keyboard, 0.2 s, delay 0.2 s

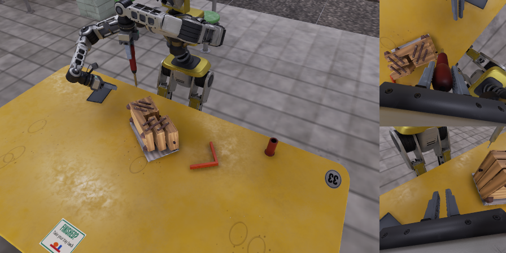R -406 880 1113, 79 56 25, 46 -27 -85, 14. L -269 645 1061, -3 100 -1, 14 1 99, 34. Base. Camera 1008, 0 73 68, 100 0 0

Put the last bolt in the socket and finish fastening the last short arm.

R> a26 f10 w6 k8 q6 j9 L> d24 f2 s29 x34
